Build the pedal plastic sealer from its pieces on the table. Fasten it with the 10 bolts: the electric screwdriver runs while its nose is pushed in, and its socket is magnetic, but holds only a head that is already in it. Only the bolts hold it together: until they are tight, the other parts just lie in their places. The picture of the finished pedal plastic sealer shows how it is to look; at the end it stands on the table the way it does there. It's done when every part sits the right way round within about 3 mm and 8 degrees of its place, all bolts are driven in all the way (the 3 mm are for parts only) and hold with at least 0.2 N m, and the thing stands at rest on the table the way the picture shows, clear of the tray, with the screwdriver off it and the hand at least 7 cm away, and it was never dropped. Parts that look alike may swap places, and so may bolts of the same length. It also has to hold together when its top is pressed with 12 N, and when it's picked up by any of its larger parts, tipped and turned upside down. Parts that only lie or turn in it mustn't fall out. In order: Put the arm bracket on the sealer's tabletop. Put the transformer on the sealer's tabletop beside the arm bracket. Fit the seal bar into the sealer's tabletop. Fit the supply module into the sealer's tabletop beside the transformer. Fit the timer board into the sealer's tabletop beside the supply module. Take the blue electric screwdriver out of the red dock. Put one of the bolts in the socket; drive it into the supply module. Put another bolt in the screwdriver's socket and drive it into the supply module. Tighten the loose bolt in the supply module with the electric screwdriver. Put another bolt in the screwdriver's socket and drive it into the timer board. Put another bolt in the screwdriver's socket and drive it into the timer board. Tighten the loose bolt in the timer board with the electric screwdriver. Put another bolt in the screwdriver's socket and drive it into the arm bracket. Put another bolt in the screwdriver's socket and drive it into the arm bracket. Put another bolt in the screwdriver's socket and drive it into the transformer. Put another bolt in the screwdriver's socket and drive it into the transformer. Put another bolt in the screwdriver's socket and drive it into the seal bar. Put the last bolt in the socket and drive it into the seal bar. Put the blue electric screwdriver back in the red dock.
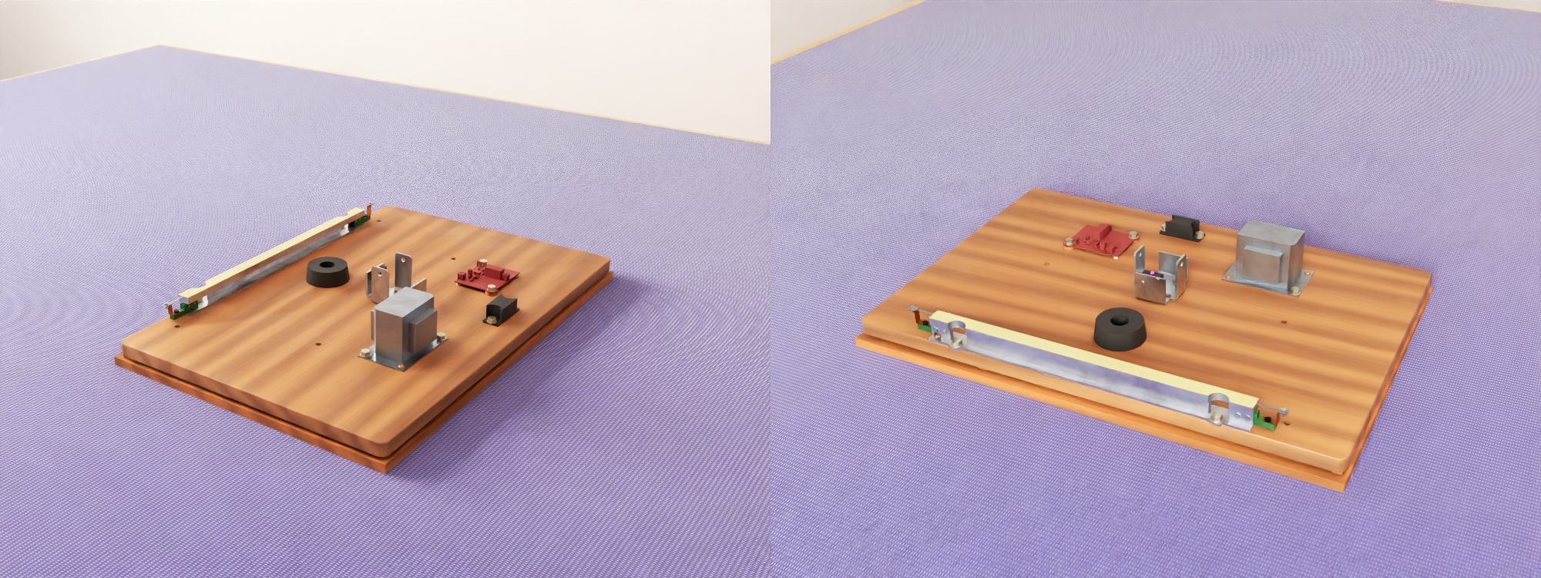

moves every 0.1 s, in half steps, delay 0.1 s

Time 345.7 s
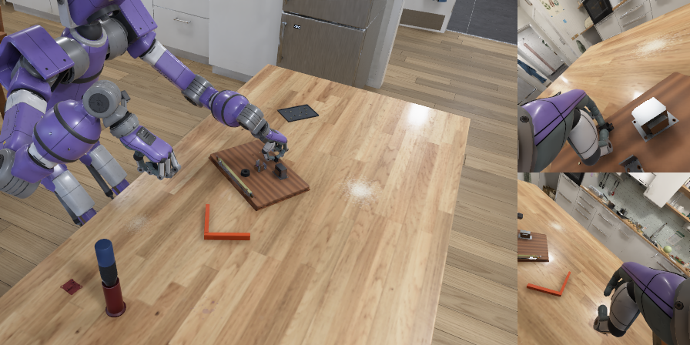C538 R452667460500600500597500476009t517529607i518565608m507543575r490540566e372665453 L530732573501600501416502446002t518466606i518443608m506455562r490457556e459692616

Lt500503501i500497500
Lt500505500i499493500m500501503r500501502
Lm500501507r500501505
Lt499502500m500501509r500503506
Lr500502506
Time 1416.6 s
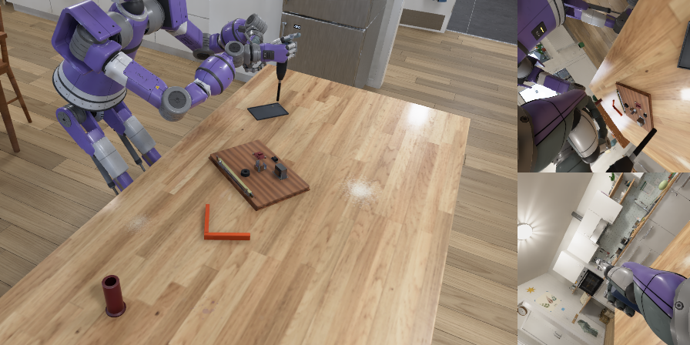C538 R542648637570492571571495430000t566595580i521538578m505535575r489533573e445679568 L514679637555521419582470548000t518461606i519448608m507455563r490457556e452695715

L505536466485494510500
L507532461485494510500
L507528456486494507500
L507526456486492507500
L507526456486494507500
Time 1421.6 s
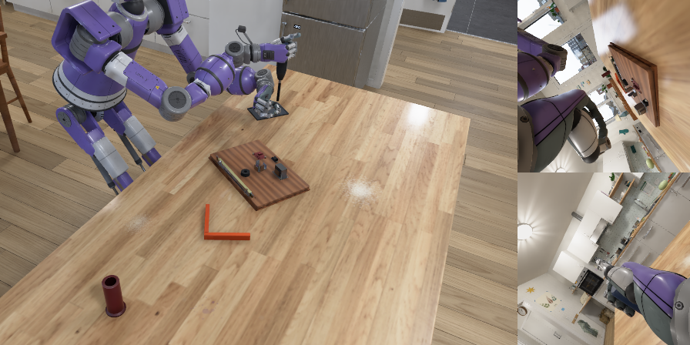C538 R542648637570492571571495430000t566595580i521538578m505535575r489533573e445679568 L529701598563506422578502563000t518461606i519448608m507455563r490457556e454709681

L488506511501490502500
L482508514501486502500
L480508514501486502500
L481508516501486502500
L483508515501484502500e464510521
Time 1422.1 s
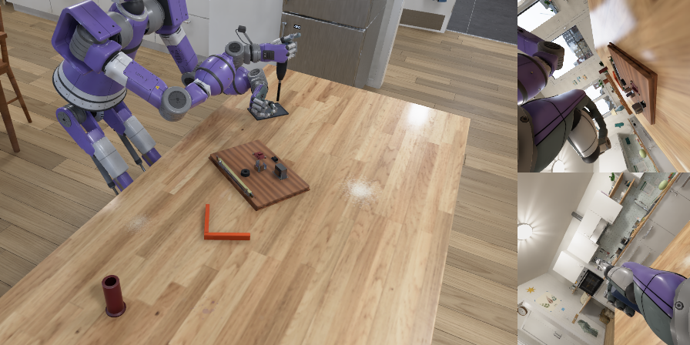C538 R542648637570492571571495430000t566595580i521538578m505535575r489533573e445679568 L526702601570508429571503571000t518461606i519448608m507455563r490457556e446712684

L484510517501484502500
L483510515501484502500
L483508515501484502500
L486508516501484502500
L489508517501484502500
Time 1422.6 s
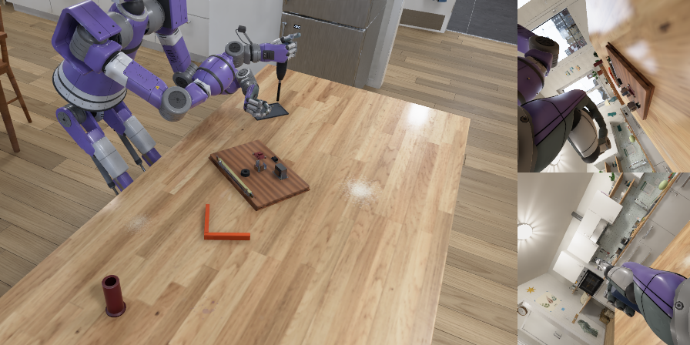C538 R542648637570492571571495430000t566595580i521538578m505535575r489533573e445680568 L522705606580510440560503580000t518461606i519448608m507455563r490457556e436714688

L493508517501484502500
L495506516501484502500
L497504517501484502500
L502502517501482502500
L509502518501482502500
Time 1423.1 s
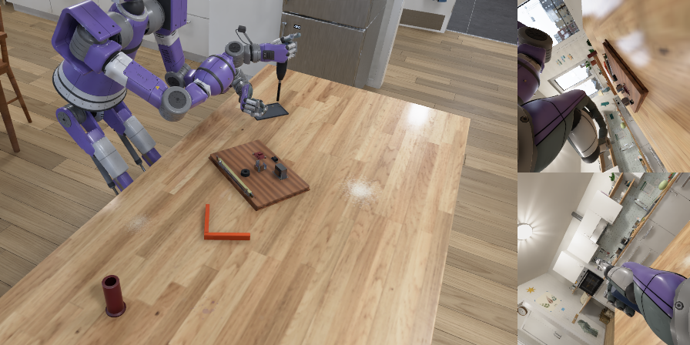C538 R542648637570492571571495430000t566595580i521538578m505535575r489533573e445680568 L521707611587512452548503588000t518461606i519448608m507455563r490457556e429715689

L514502518500482504500
L516502519502480504500
L519502520502480504500e493502495
L522500520501478502500e496500502
L522502520501478502500e499498503
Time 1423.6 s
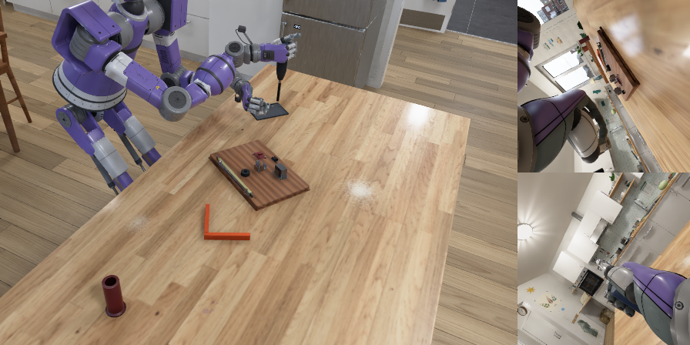C538 R542648637570492571571495430000t566595580i521538578m505535575r489533573e445680568 L526707616594515468532504595000t518461606i519448608m507455563r490457556e426716688

L520502521502478504500e495500496
L519502520502478504500e494502488
L519500520502476504500e494506480
L521498519502478504500
L518496518501480502500e495504473
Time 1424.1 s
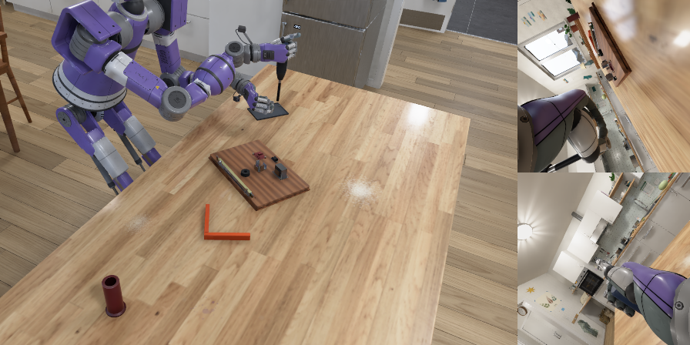C538 R542648637570492571571495430000t566595580i521538578m505535575r489533573e445680568 L531708622598518488512503599000t518461606i519448608m507455563r490457556e425717684

L513494516501484502500
L505490509e501500493
L502488504
L500488500e510498511
L500490500
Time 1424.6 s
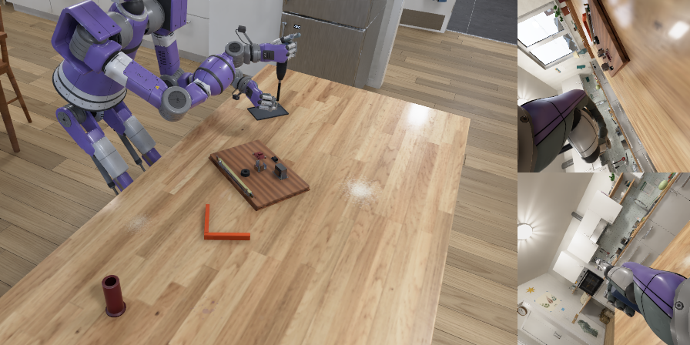C538 R542648637570492571571495430000t566595580i521538578m505535575r489533573e445679568 L534706625598519496503502600000t518461606i519448608m507455563r490457556e426717682

hold
hold
hold
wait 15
Le503500505
L502498499
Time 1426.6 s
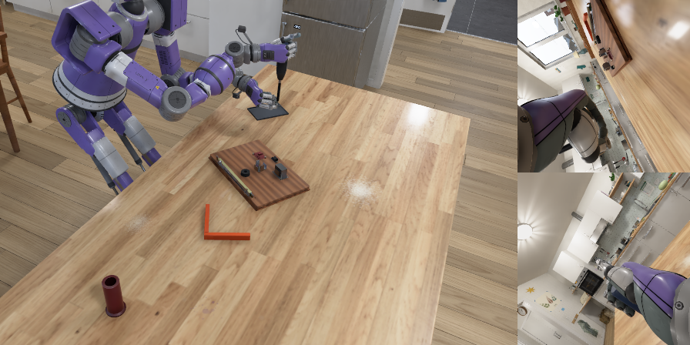C538 R542648637570492571571495430000t566595580i521538578m505535575r489533573e445680568 L534705625598519496503502600000t518461606i519448608m507455563r490457556e426717683

L502496499e508498512
L502494499e509496513
L502494499e509496513
L502496499t500497499
hold
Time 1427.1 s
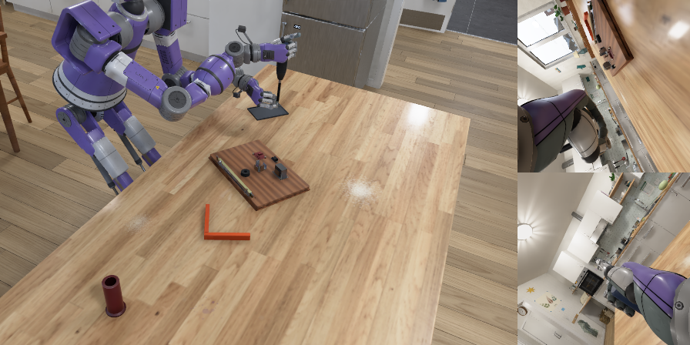C538 R542648637570492571571495430000t566595580i521538578m505535575r489533573e445679568 L534704625598519496503502600000t518461606i519448608m507455563r490457556e428716686

L499498503
hold
hold
L498500501
hold
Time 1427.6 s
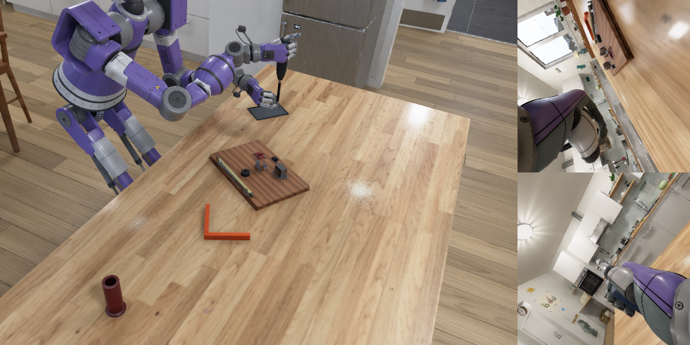C538 R542648637570492571571495430000t566595580i521538578m505535575r489533573e445679568 L534704625598519496503502600000t518461606i519448608m507455563r490457556e428716686

hold
L497500499
L496500497
hold
L499498498
hold
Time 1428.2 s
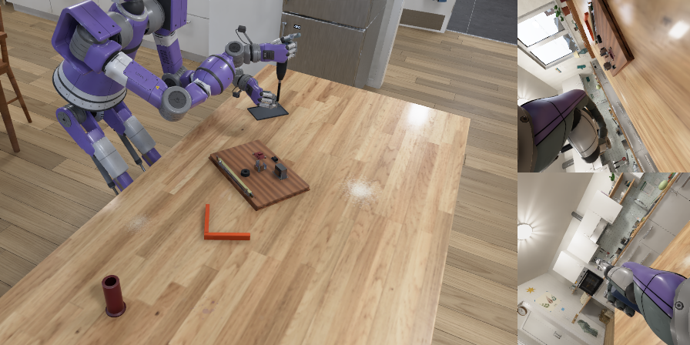C538 R542648637570492571571495430000t566595580i521538578m505535575r489533573e445679568 L533704625598519496503502600000t518461606i519448608m507455563r490457556e428716686

L501498497
L502500499
L502500499
L503500501
L504498503
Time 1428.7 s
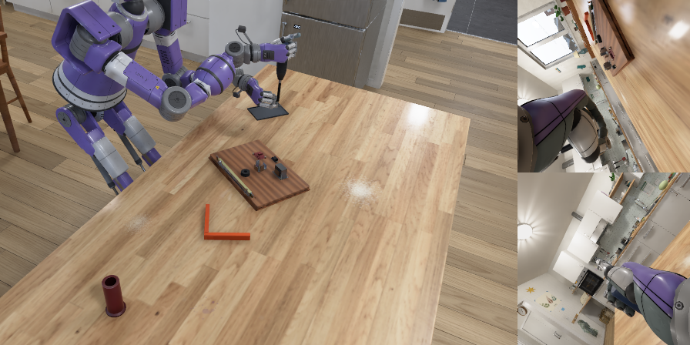C538 R542648637570492571571495430000t566595580i521538578m505535575r489533573e445679568 L534704625598519496503502600000t518461606i519448608m507455563r490457556e428716685

hold
hold
R500500500 L498500501
hold
L496500502
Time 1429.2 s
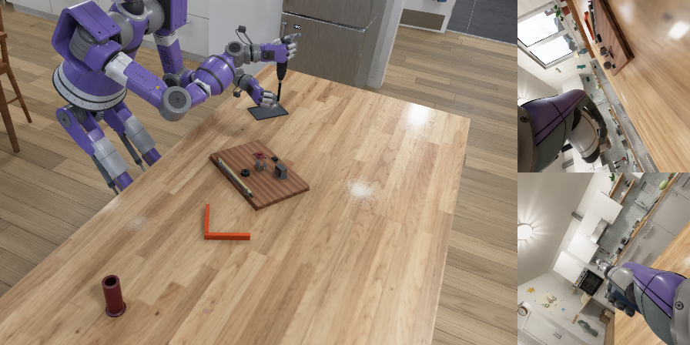C538 R542648637570492571571495430000t565595580i521538578m505535575r489533573e445680568 L534703625598519496503502600000t518461606i519448608m507455563r490457556e428716686

hold
hold
hold
hold
L501500497
hold
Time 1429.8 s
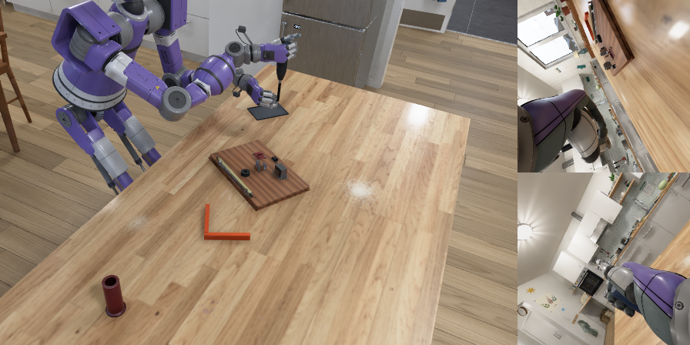C538 R542648637570492571571495430000t565595580i521538578m505535575r489533573e445680568 L534703625598519496503502600000t518461606i519448608m507455563r490457556e428716686

hold
hold
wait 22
Lt500498499i500503498
Lt500499500i500501500
Lt500501500i500499500
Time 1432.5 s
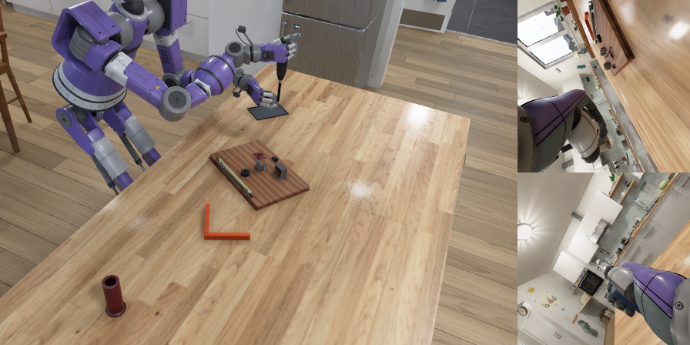C538 R542648637570492571571495430000t565595580i521538578m505535575r489533573e445680568 L534703625598519496503502600000t518461606i519448608m507455563r490457556e428716686

Lt500502500i500498500
Lt500503500i500497500
Lt500504500i500497500
Li499494500m500501503r500501503
Lt500501500m500501507r500502506
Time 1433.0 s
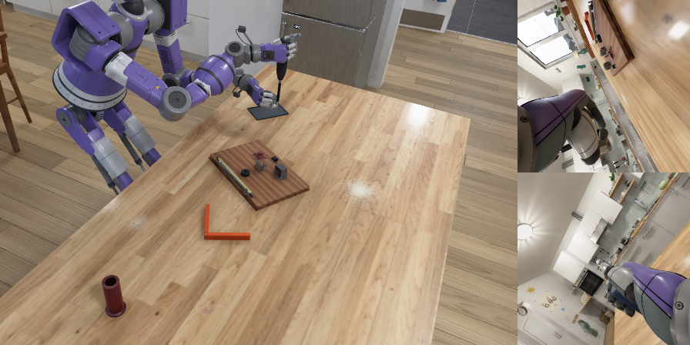C538 R542648637570492571571495430000t565595580i521538578m505535575r489533573e445679568 L534703625598519496503502600000t517465606i519444608m507455564r490458556e428716686

Lm500502507r500502508
Lm499500506
Lm499500505r500500504
Lm500500502
Re503494496 Lm500500502r500500502
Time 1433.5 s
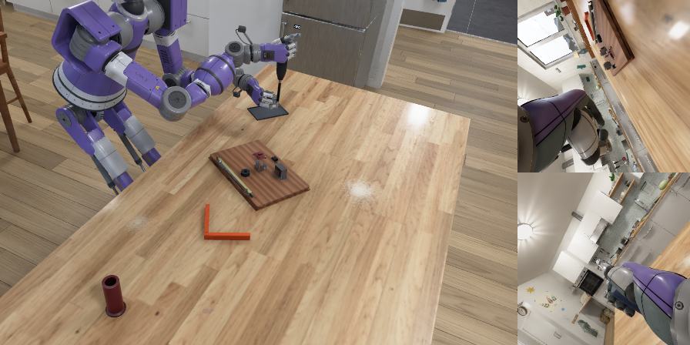C538 R542648637570492571571495430000t565595580i521538578m505535575r489533573e445679568 L534703625598519496503502600001t517465606i518440608m506457573r490460565e428716686

Re505490493 L498500501
R500496500e506486490 L492502502
R499492498e507482487 L486502503
R498488496e508478485 L481502507500498504500e483500506
R499488494e507476483 L483502515497496513500e493498513
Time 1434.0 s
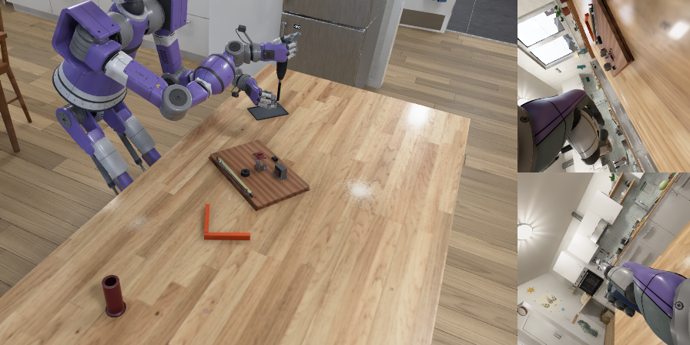C538 R542647636570492571571495430000t565595580i521538578m505535575r489533573e446676566 L532704626598520497503502600001t518465606i518440608m506457574r490460566e426716686

R500488482498504501500 L493500526494492523500
R502492465498506501500 L508496538492490538500e529496499
R506496445498510501500e486516482 L523496536492486549500
R508500428500512500500e481518476 L532496519489484557500
R508508415500516500500 L535502489487484563500e597484453
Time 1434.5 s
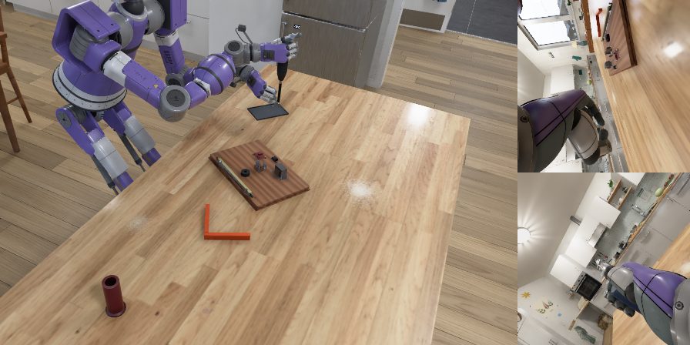C538 R543646626574492567566495425000t565595580i521538578m505535575r489533573e444677561 L534705633585552503491508599001t518465606i518440608m506457574r490460566e435715683

R508506406500516500500 L534504456487482563500e610470452
R509514408498516501500 L531510433490482564500e610462452
R509512408498516501500 L527510417487482563500e605452446
R508516410498516501500 L524512407488484560500e594446443
R506520411500516500500 L521514401488486556500e583442446
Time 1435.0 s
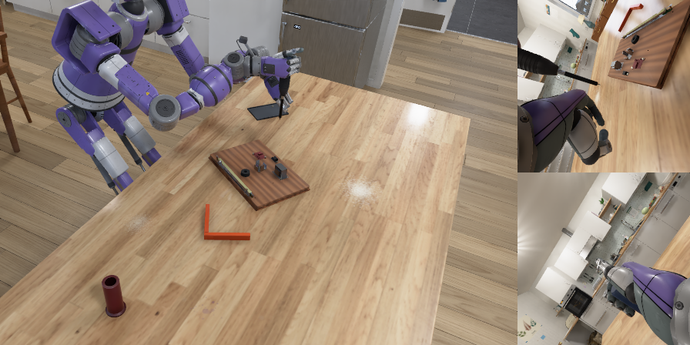C538 R545649601583492555555494417000t565595580i521538578m505535575r489533573e439679551 L540709616543590506471508595001t517465606i518440608m506457574r490460566e462705670

R505526410500518500500 L522516399489486548500e576438455
R505530408499516503500e470528486 L522520399491488539500e568436461
R505530410499516503500 L523520400493492530500e559434461
R505534412498516501500e471542508 L525520400494494523500e552432453
R505534421500514500500 L525520404493494517500
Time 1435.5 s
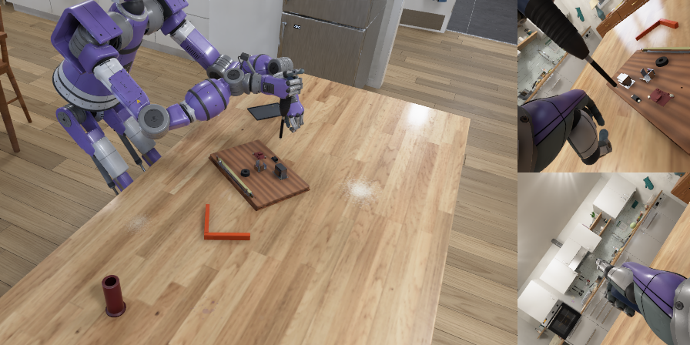C538 R547657577590492543542494410000t565595580i521538578m505535575r489533573e431686547 L545714590509599503460501592001t518465606i518440608m506457574r490460566e480687657

R504538433500512500500 L521518413494496514500
R502534447500510500500e482524514 L515514427494498510500
R501536463500508500500 L509510448496498506500
R502532481 L504508469
R501522493 L502504486
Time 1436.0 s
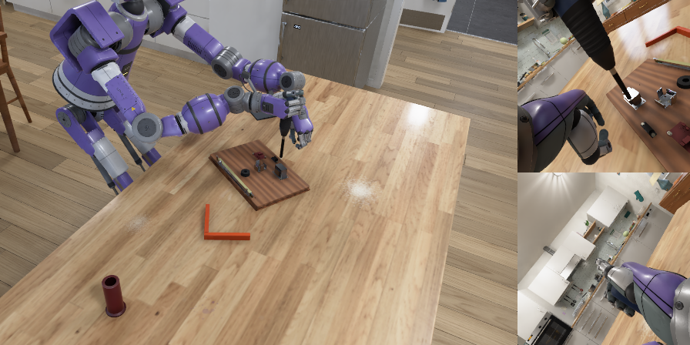C538 R548666565593492536536494407000t565595580i521538578m505535575r489533573e426693551 L548717574500600501457499590001t518465606i518440608m506457574r490460566e483675642

R501512497499502503500
R500504500
hold
hold
hold
hold
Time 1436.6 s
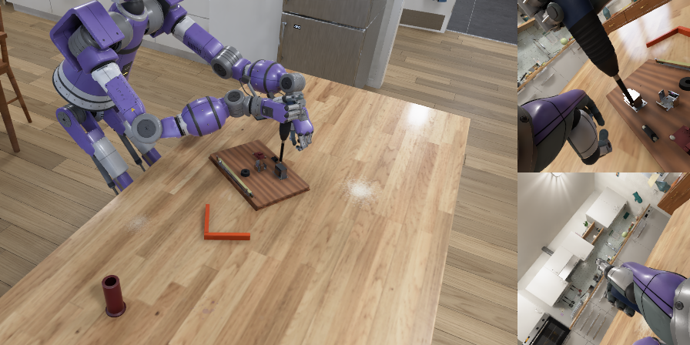C538 R548668564593492535535495406000t565595580i521538578m505535575r489533573e426694551 L548718573500600501457500590001t518465606i518440608m506457574r490460566e483675642

hold
hold
hold
hold
hold
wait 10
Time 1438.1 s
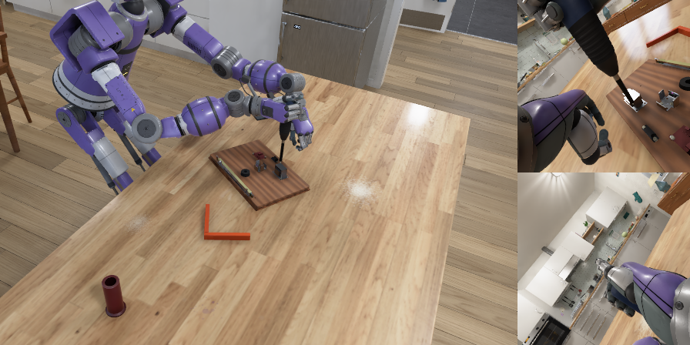C538 R548668564593492535535495406000t565595580i521538578m505535575r489533573e426694551 L548718573500600501457500590001t518465606i518440608m506457574r490460566e483675642

hold
hold
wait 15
R501502502
R501506502
R501510502
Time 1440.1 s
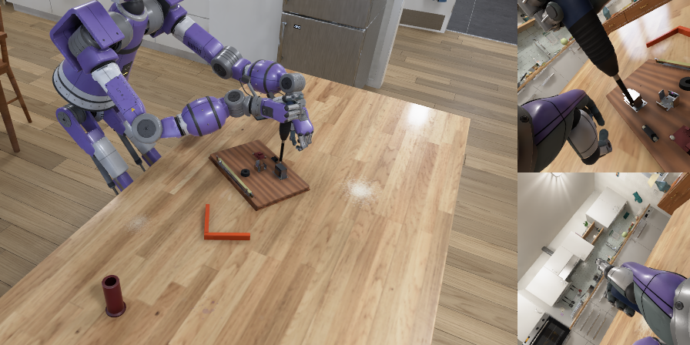C538 R548668564593492535535495406000t565595580i521538578m505535575r489533573e426694552 L548718573500600501457500590001t518465606i518440608m506457574r490460566e483675642

R500514500
R500516500
R500518500
R500518500
R500516500
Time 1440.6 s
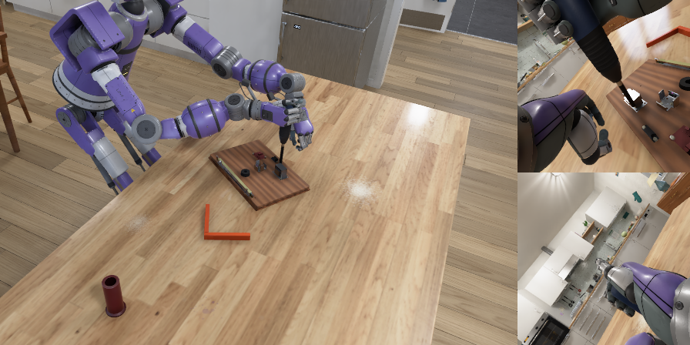C538 R548673564593492535535495406000t565595580i521538578m505535575r489533573e425696554 L548718573500600501457500590001t518465606i518440608m506457574r490460566e483675642

R499510498
R500504500
hold
hold
hold
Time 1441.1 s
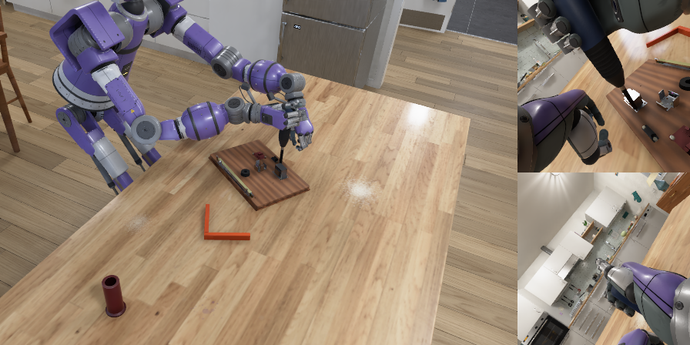C538 R548675564593492535535495406000t565595580i521538578m505535575r489533573e425696554 L548718573500600501457500590001t518465606i518440608m506457574r490460566e483675642

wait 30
R500500500
hold
R501500502
hold
R501500502
hold
R498500501
hold
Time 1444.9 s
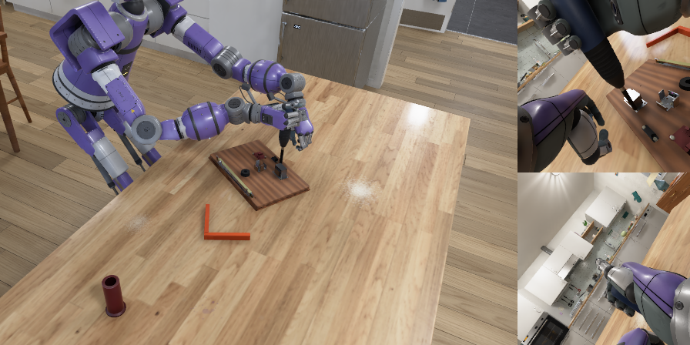C538 R548675565593492535535495406000t565595580i521538578m505535575r489533573e425696555 L548718573500600501457500590001t518465606i518440608m506457574r490460566e483675642

R497498499
R499498498
R501500497
hold
hold
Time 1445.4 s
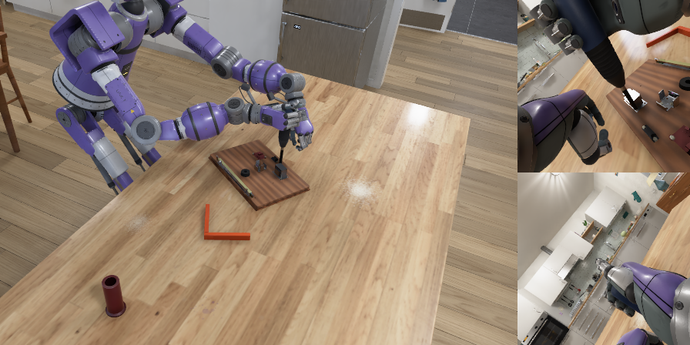C538 R548675564593492535535495406000t565595580i521538578m505535575r489533573e425697554 L548718573500600501457500590001t518465606i518440608m506457574r490460566e483675642

R503498501
hold
R501500502
R499500503
R497500504
R496500502
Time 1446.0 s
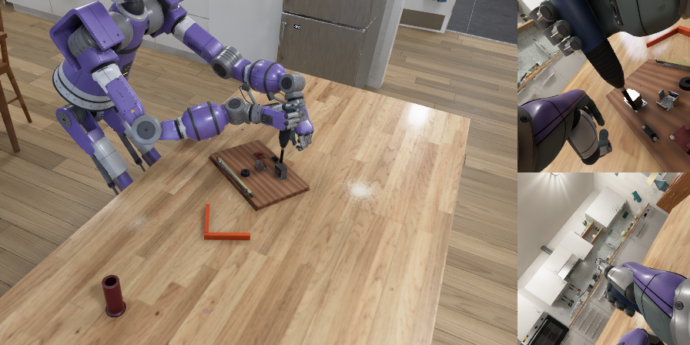C538 R548675564593492535535495406000t565595580i521538578m505535575r489533573e425697555 L548718573500600501457500590001t518465606i518440608m506457574r490460566e483675642

R497500499
hold
R498500496
hold
R501498497
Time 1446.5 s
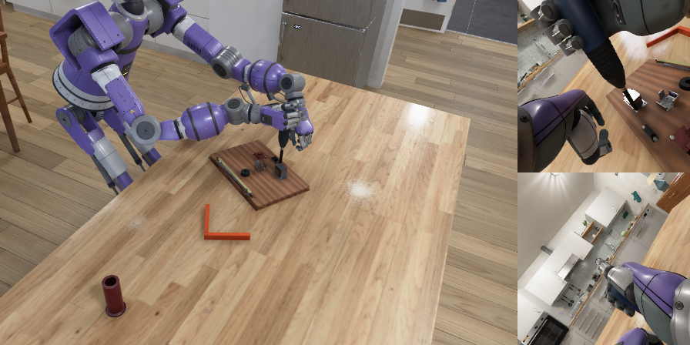C538 R548675564593492535535495406000t565595580i521538578m505535575r489533573e424697554 L548718573500600501457500590001t518465606i518440608m506457574r490460566e483675642

R504498500
hold
R504500503
R502500504
hold
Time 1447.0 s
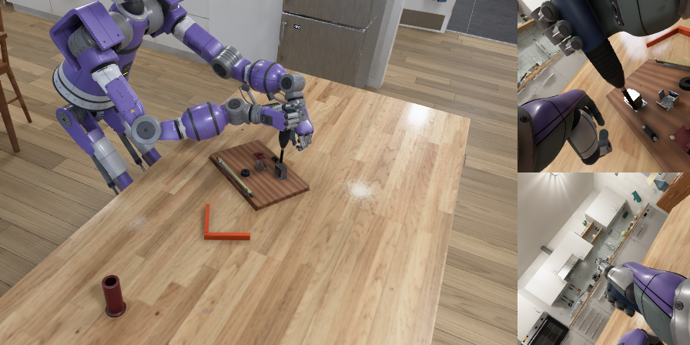C538 R549676564593492535535495406000t565595580i521538578m505535575r489533573e425697555 L548718573500600501457500590001t518465606i518440608m506457574r490460566e483675642

R498500501
hold
R497502499
hold
hold
hold
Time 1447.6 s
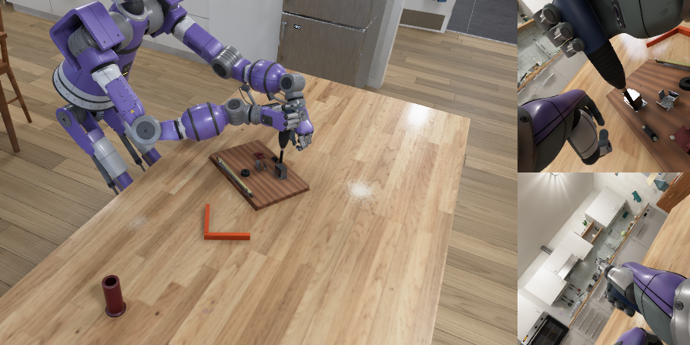C538 R548676564593492535535495406000t565595580i521538578m505535575r489533573e425697555 L548718573500600501457500590001t518465606i518440608m506457574r490460566e483675642

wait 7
R501502502
R501504502
R501504502
R501504502
R503504501
R503506501e501498497
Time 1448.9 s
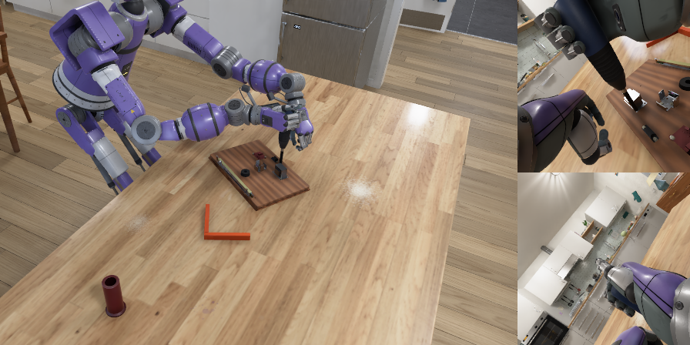C538 R548677565593493535535494406000t565595580i521538578m505535575r489533573e425697556 L548718573500600501457500590001t518465606i518440608m506457574r490460566e483675642

R503506501
hold
R500504500
R498506501
hold
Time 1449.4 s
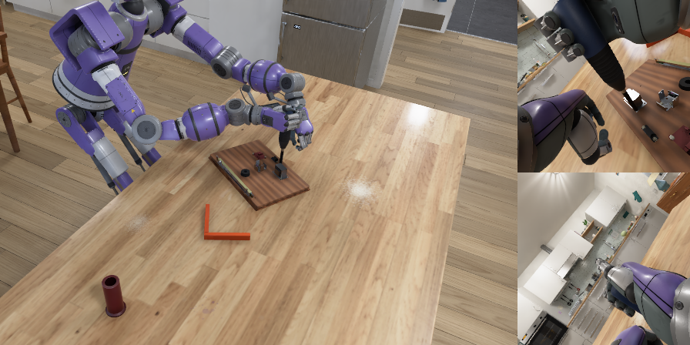C538 R549677565593494535535494407000t566595580i521538578m505535575r489533573e425697555 L548718573500600501457500590001t518465606i518440608m506457574r490460566e483675642

R497506499
R498504496
hold
R502504495
R503506496502500499500
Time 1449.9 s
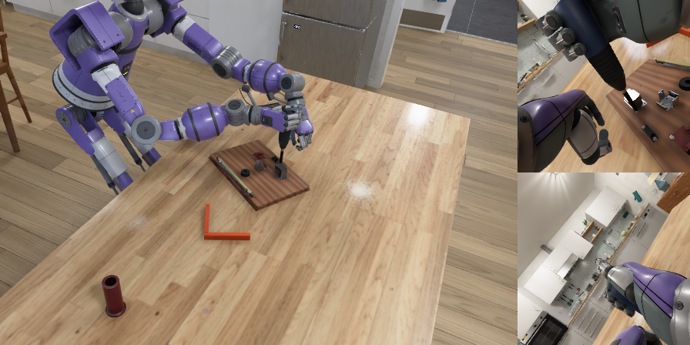C538 R549677565593493535535494407000t566595580i521538578m505535575r489533573e425697555 L548718573500600501457500590001t518465606i518440608m506457574r490460566e483675642

R504506498
R503506501
R501506502
hold
R498506501
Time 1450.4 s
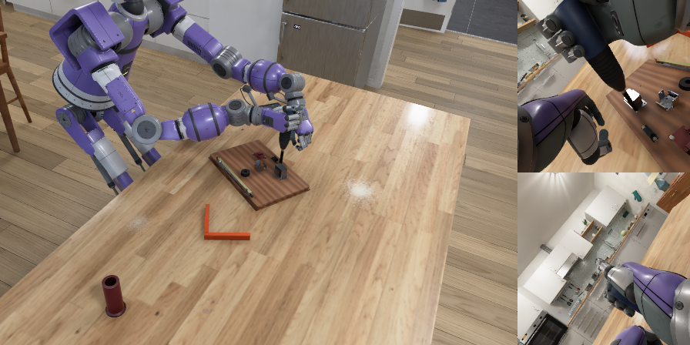C538 R549677565593494536535494407000t566595580i521538578m505535575r489533573e425697555 L548718573500600501457500590001t518465606i518440608m506457574r490460566e483675642

R497506499
hold
R499506498
hold
R499508498
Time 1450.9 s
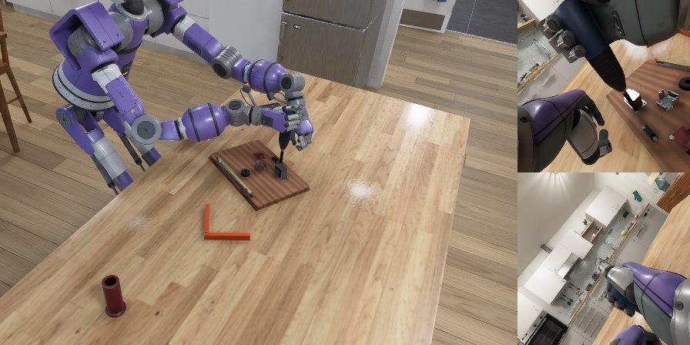C538 R549678565593493536535494407000t566595580i521538578m505535575r489533573e425697555 L548718573500600501457500590001t518465606i518440608m506457574r490460566e483675642

hold
R499510498
hold
hold
R499508498
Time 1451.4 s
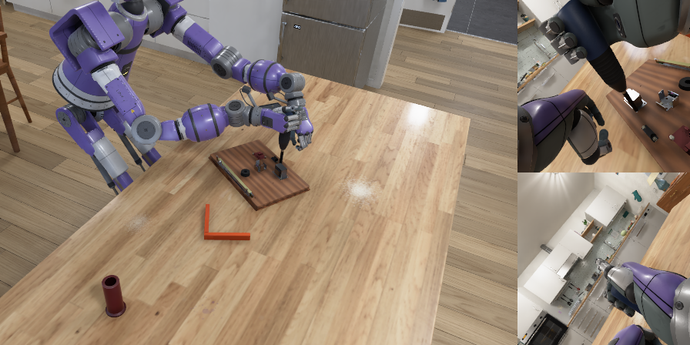C538 R549678565593493536535494407000t566595580i521538578m505535575r489533573e425697555 L548717573500600501457500590001t518465606i518440608m506457574r490460566e483675642

hold
hold
hold
hold
hold
